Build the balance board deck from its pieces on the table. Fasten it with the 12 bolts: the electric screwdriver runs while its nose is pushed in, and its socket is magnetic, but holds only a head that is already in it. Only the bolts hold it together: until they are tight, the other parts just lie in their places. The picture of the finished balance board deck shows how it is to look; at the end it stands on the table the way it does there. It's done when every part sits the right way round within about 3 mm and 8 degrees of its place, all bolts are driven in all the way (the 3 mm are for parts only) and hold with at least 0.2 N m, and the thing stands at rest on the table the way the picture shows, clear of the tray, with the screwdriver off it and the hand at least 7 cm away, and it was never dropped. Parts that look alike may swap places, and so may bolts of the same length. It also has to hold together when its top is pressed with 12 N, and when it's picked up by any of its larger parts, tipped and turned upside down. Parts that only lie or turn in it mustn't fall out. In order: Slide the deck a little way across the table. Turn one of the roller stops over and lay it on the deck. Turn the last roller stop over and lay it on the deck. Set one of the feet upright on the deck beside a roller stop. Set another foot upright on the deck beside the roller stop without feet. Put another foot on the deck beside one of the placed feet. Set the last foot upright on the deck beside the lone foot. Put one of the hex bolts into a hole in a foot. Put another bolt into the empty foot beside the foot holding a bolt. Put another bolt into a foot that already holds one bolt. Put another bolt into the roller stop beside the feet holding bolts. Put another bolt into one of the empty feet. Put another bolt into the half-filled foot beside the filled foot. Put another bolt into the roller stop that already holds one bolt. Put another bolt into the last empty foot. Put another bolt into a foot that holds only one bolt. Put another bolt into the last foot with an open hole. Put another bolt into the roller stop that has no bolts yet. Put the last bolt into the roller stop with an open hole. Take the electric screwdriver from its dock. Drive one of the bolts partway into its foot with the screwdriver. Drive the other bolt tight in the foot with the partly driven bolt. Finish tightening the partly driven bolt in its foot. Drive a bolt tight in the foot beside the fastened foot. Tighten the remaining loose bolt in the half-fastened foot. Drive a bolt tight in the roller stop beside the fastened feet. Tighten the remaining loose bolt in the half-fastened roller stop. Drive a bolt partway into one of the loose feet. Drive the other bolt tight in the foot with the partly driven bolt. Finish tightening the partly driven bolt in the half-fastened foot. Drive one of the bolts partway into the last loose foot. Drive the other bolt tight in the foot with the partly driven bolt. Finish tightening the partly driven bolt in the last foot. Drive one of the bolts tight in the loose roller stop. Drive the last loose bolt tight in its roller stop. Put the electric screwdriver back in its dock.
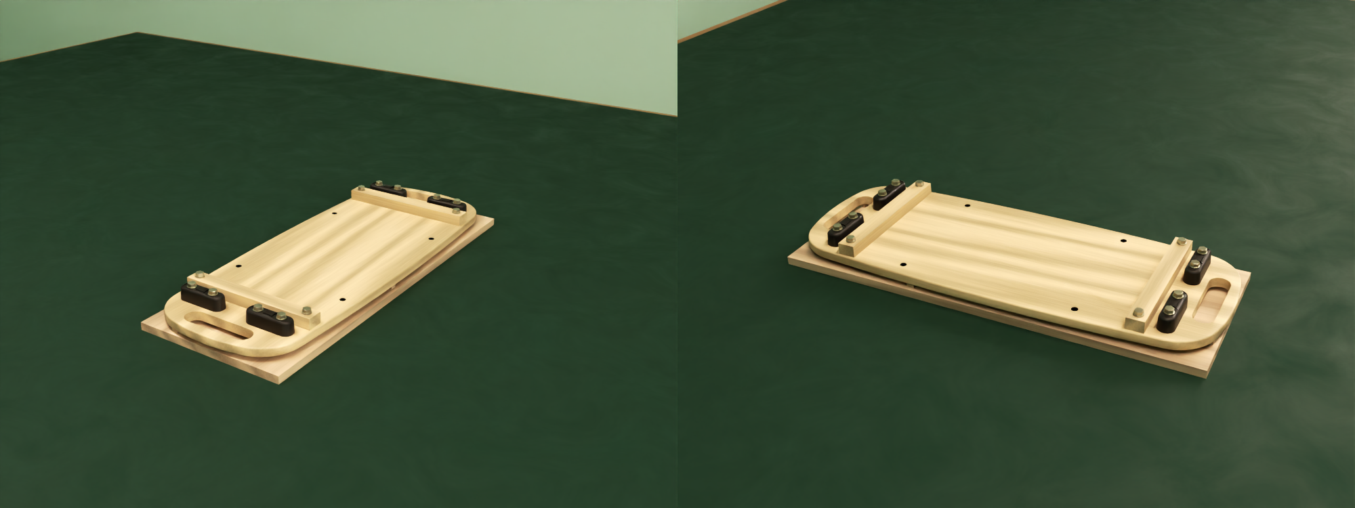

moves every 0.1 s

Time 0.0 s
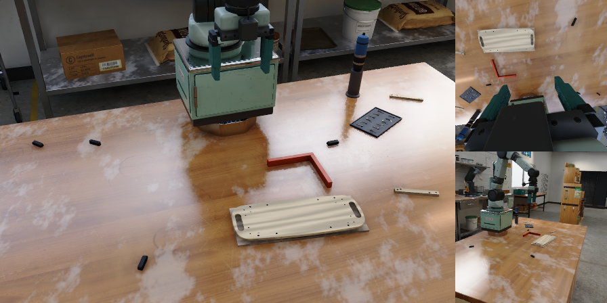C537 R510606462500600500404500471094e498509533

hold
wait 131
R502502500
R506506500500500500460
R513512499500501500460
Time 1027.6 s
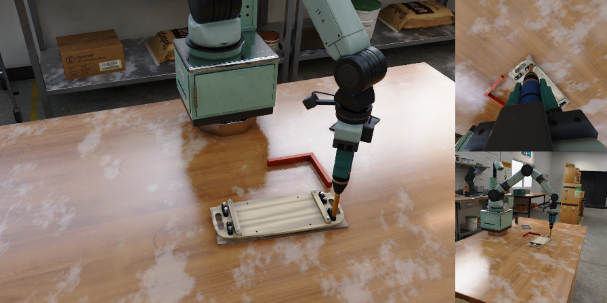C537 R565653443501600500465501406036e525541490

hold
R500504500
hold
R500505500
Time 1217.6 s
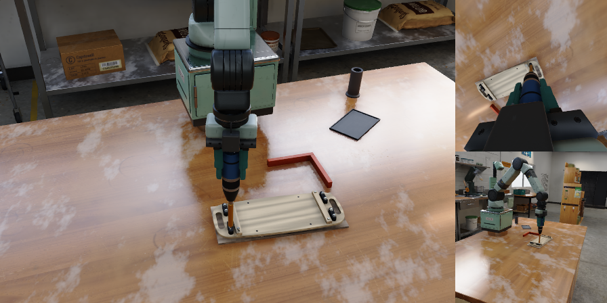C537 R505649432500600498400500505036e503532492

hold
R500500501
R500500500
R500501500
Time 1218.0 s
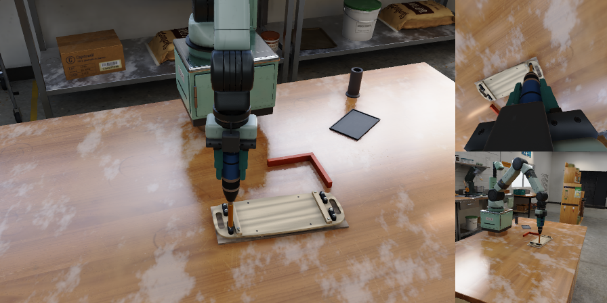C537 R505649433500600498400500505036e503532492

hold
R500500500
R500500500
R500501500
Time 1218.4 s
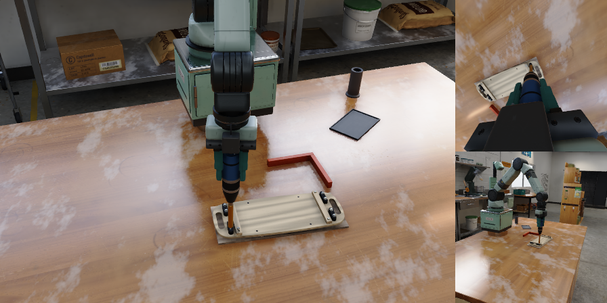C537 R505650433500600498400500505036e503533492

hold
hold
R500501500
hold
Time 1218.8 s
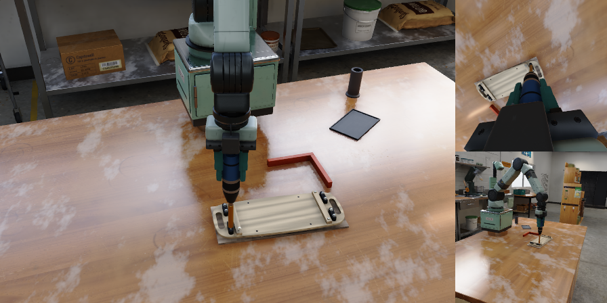C537 R505650433500600498400500505036e503533492

hold
hold
hold
hold
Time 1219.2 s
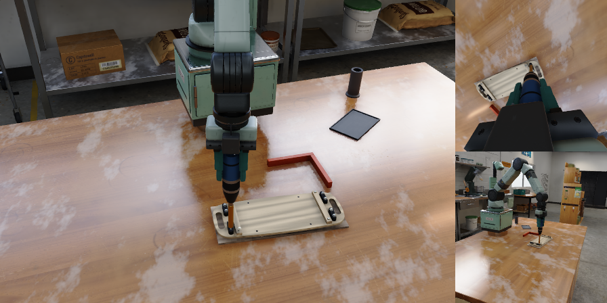C537 R505650433500600498400500505036e503533492

hold
R500500500
R500500501
hold
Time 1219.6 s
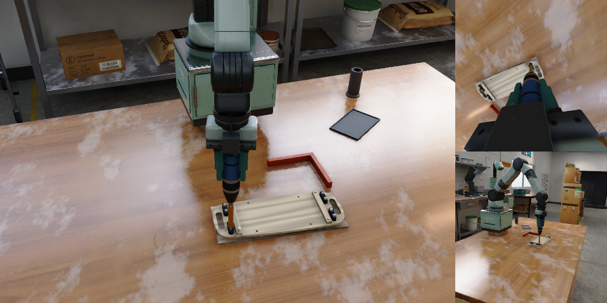C537 R505650433500600497400500505036e503533492

R500499501
hold
R501500501
hold
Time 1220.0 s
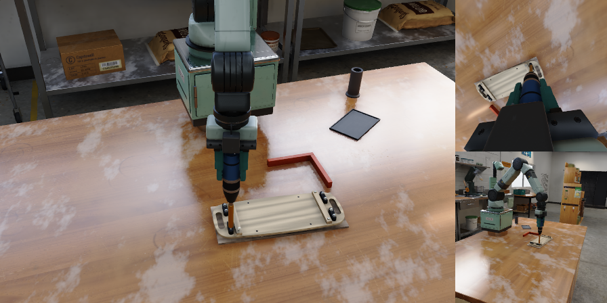C537 R505650433500600497400500505036e503532492

hold
hold
hold
hold
hold
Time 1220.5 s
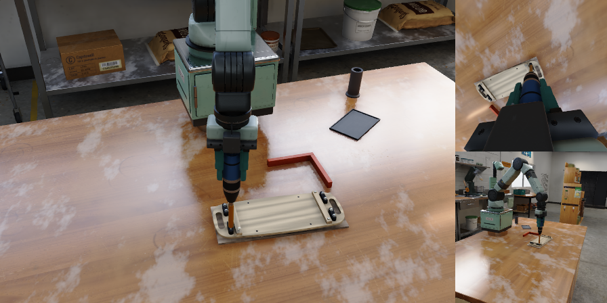C537 R505650433500600497400500505036e504532492

hold
hold
R500501500
R500502500
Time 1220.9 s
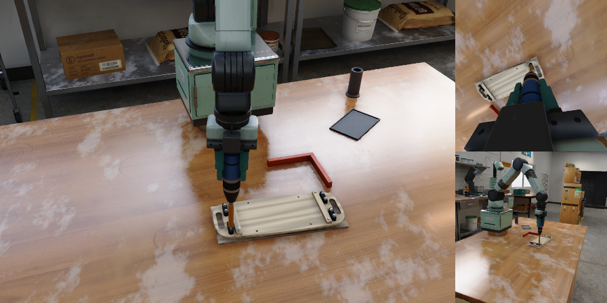C537 R505650433500600497400500505036e504532492

hold
R500503501
hold
hold
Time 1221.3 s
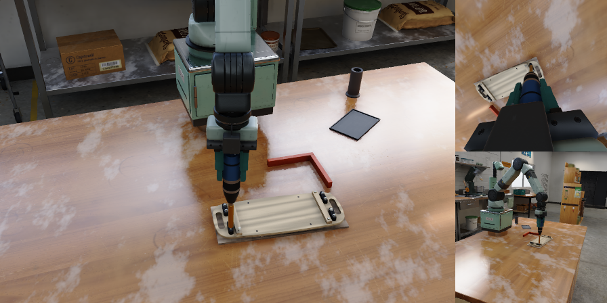C537 R505650433500600497400500505036e504533492

hold
R500503500
hold
hold
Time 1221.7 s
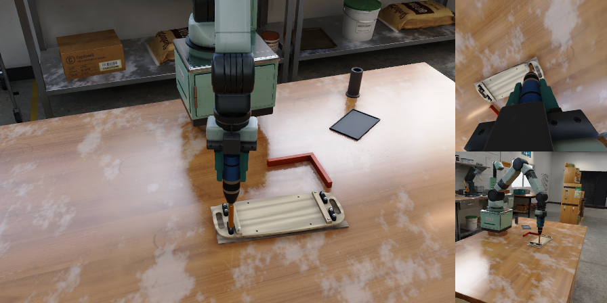C537 R505650433500600497400500504036e504533492

R500503501
hold
hold
hold
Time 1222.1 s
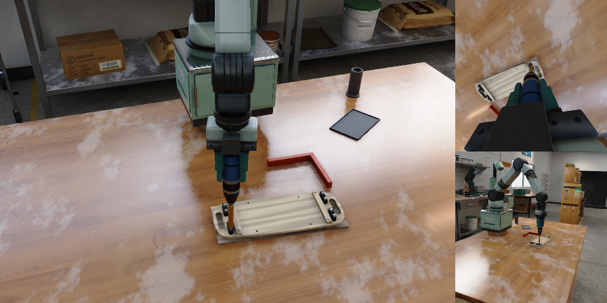C537 R505651433500600497400500504036e504533492

hold
hold
hold
hold
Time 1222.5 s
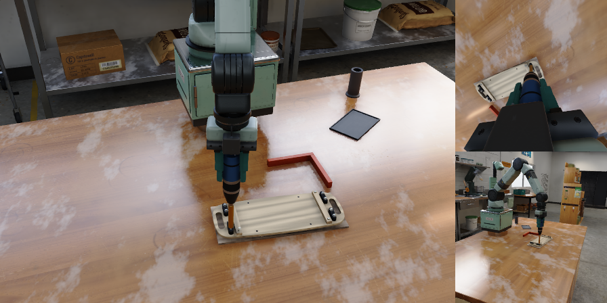C537 R505651433500600497400500504036e504533492

hold
R500503501
hold
R500504500
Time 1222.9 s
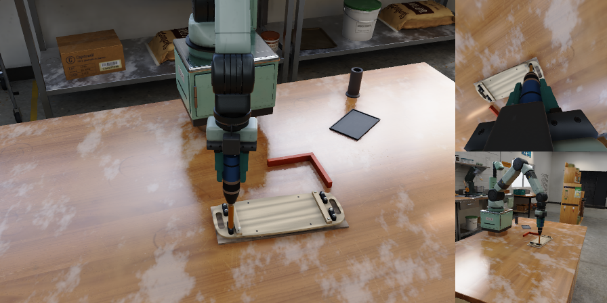C537 R505651433500600497400500504036e504533492

R500504500
R500504501
R500504501
hold
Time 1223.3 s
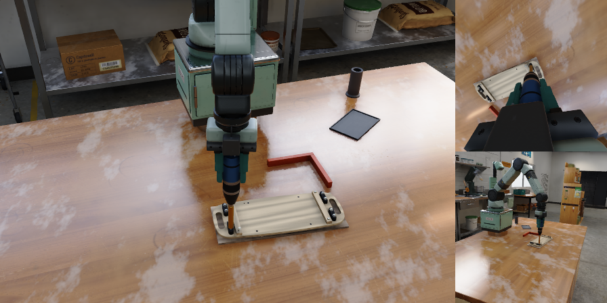C537 R505651433500600497400500504036e504533491

hold
R500504501
hold
R500504501
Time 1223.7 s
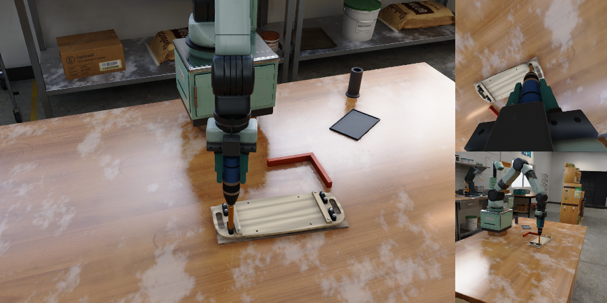C537 R505651433500600497400500504036e504533491

R500504501
hold
R500505501
hold
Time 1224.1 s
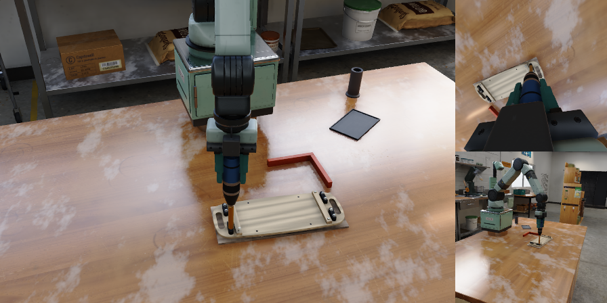C537 R505652433500600497400500504036e504533491

hold
hold
hold
hold
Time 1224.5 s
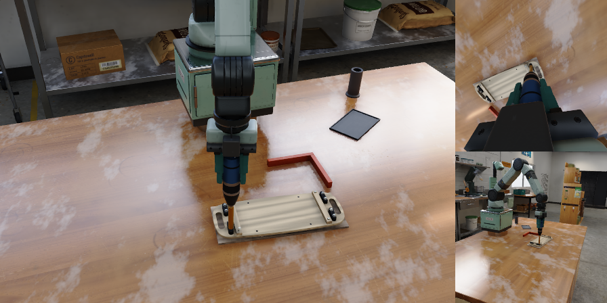C537 R505652433500600497400500504036e504534491

R500504501
hold
R500505501
hold
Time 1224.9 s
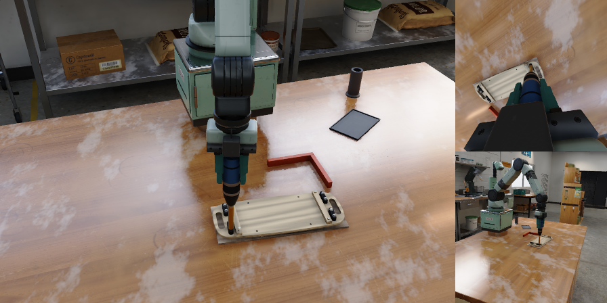C537 R505652433500600497400500504036e504534491

hold
R500504501
hold
hold
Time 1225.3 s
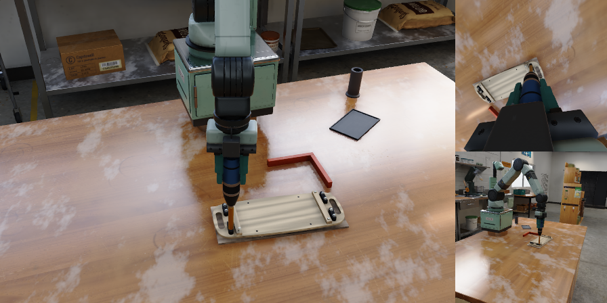C537 R505652433500600497400500504036e504534491

R500504501
hold
R500505501
hold
